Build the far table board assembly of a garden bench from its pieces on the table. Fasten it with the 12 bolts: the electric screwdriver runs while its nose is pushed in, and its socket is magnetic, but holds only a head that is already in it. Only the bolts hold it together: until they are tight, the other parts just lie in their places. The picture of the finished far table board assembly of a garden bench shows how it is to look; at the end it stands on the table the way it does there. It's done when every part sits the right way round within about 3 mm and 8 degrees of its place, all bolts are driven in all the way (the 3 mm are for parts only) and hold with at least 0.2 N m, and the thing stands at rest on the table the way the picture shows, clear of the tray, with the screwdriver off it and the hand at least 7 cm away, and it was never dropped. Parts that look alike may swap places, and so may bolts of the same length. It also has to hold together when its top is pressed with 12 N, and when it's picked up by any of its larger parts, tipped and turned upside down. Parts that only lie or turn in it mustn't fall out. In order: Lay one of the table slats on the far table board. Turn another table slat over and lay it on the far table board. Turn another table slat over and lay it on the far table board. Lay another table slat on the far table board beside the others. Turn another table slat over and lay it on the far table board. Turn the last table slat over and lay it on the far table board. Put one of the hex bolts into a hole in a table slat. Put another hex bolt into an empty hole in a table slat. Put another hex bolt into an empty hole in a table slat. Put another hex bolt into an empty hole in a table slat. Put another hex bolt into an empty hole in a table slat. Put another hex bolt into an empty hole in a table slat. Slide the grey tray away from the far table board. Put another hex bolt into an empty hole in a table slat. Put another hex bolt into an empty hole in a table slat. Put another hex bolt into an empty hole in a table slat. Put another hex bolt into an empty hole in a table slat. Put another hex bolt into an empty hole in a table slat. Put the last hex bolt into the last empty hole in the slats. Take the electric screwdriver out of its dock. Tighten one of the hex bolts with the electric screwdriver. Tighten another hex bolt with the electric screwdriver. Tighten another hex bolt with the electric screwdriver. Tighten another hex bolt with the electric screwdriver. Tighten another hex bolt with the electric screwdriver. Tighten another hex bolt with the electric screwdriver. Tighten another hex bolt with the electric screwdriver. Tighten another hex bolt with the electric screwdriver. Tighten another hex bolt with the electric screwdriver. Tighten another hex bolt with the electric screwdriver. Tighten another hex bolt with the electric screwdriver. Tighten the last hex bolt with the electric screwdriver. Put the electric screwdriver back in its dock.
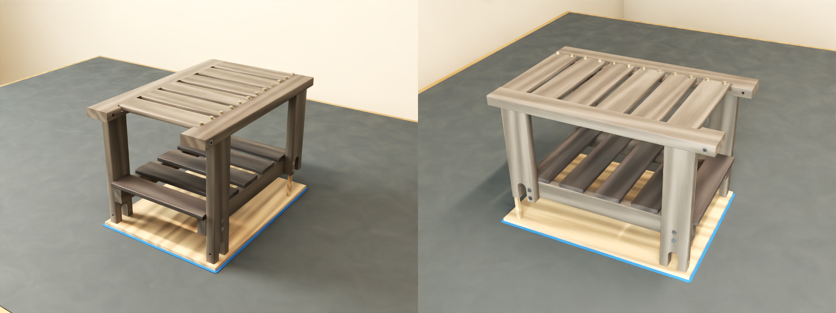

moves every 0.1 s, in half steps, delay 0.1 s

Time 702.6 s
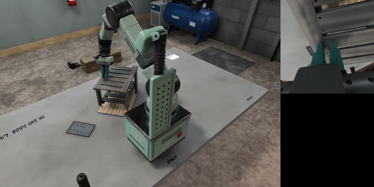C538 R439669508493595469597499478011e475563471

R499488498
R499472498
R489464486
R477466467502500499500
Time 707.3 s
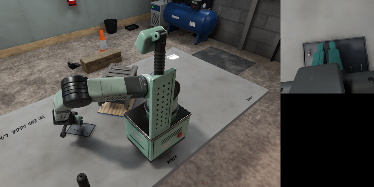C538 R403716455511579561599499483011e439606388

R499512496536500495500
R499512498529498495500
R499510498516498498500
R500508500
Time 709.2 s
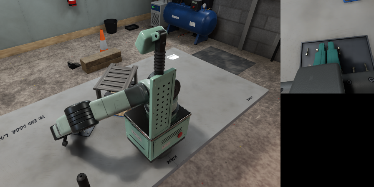C538 R403719455513562577599500484006e443626375

hold
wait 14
R500498500
R500488500
R499470498
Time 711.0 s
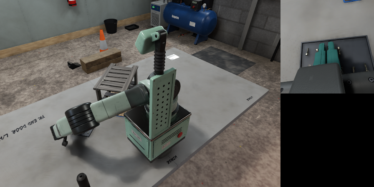C538 R403719455513562577599500484006e443626374

R497446500496500501500
R498422501491502502500
R502408506484502502500
R509402508477502503500
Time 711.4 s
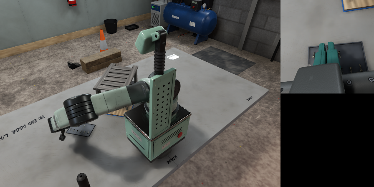C538 R402706455512566574599500484006e444616375

R511404514468502504500
R513410520464502505500
R520412532462502507500
R525420539462502507500
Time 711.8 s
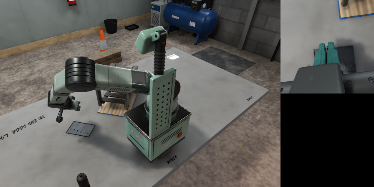C538 R405687458510582557598500483006e447587386

R530426548462504507500
R534428557461504508500
R541440562461502508500
R544452567462502507500
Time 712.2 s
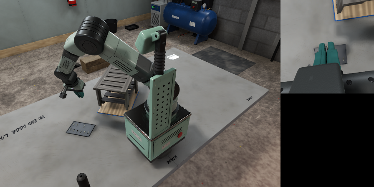C538 R411672468506594533598500481006e456564411

R549462576462502507500
R549470576462502507500
R548480574462502509500
R548488574462502509500
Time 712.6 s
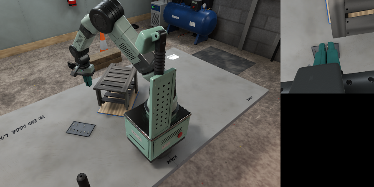C538 R421664484501600506598500479006e467554435

R550494580461502508500
R551496585462502507500
R549502583468502507500
R547506577475502507500
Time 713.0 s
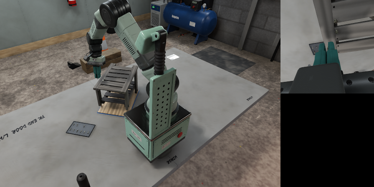C538 R431662500495598479598500478006e472556456

R541514567484502505500
R534518554491502502500
R523516540497500500500
R515512529
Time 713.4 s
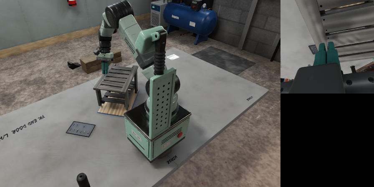C538 R440665513492595469597500477006e474563471

R507508515
hold
hold
hold
hold
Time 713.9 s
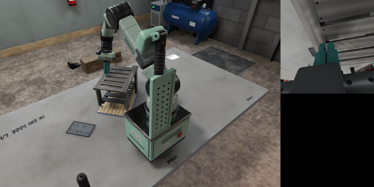C538 R441666516493595469597500477006e474565473

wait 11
R500500497
R499504496
R498506491
R498508491
R499508493
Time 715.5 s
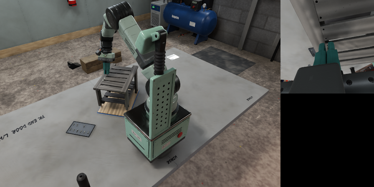C538 R441667515493595469597500477006e474565473

R499508496
R499506498
R498506501
R500506503
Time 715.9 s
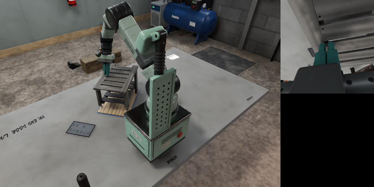C538 R440669514493595469597500477006e474565473

R501504502
hold
hold
hold
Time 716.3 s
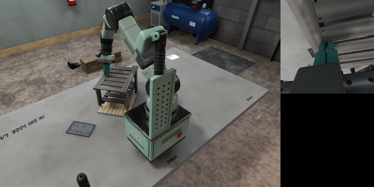C538 R440669514493595469597500477006e474566473

Re506500505
hold
hold
hold
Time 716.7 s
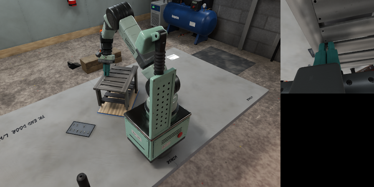C538 R440669514493595469597500477006e474565474

hold
hold
hold
hold
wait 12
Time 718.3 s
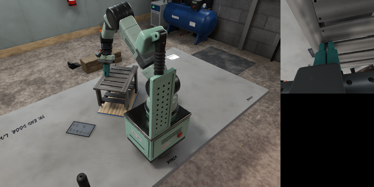C538 R440669514493595469597500477006e474565474

hold
hold
hold
hold
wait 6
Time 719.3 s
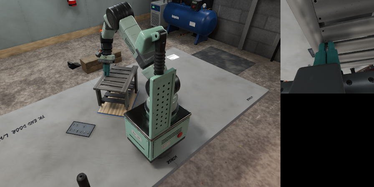C538 R440669514493595469597500477006e474565474

hold
hold
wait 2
R500500500500500500514
R500500500500500500505
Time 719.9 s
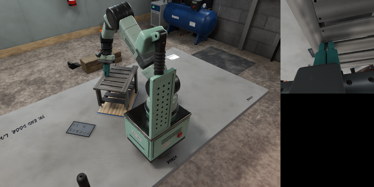C538 R440669514493595469597500477006e474565474

hold
hold
hold
hold
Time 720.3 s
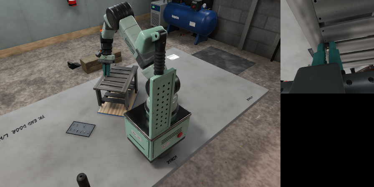C538 R440669514493595469597500477011e474565474

R500496500
R500484500
R494472499
R477464493
R456470479504500499500
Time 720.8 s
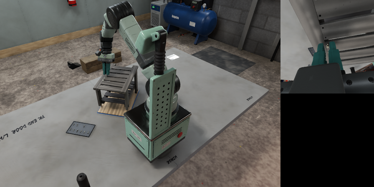C538 R440666514493595469597500477011e475564473

R435484459510500497500
R425498442518500497500
R425510432524500494500
R434522427528500494500
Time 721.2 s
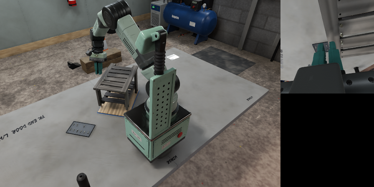C538 R428662506494597476597500477011e471562465

R444532424529500492500
R453538420531500494500
R464544414532500493500
R473548412532500493500
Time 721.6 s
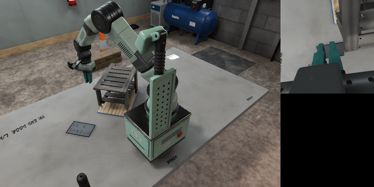C538 R416669491499600496597500477011e463560449

R478550416532500493500
R486552420531500494500
R492556415531498494500
R502558418531500494500
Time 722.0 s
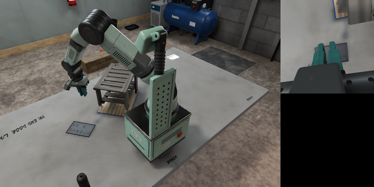C538 R411679473504598519597500477011e455564427

R507558421532500493500
R512558427531500491500
R516564427531498491500
R519570433528500494500
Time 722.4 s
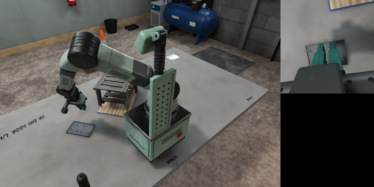C538 R412691457509591540597500478011e449576400

R520572441524500494500
R519570453518500497500
R515564463510500497500
R509554475504500499500
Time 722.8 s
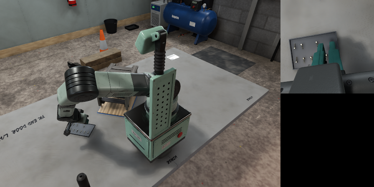C538 R416706444513582555597500478011e448594378

R507544487
R504530495
hold
R500504500
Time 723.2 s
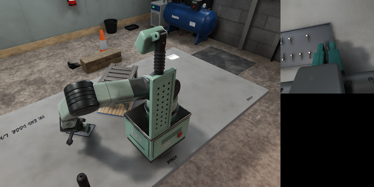C538 R418715441513581557597500478011e448603374

hold
hold
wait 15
R500500500502500499500
R500502500508498497500
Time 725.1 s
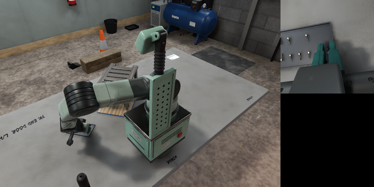C538 R418716441513581557597500478011e448603374

R497506500514498492500
R497508500517498489500
R497508500517498489500
R500508500515498491500
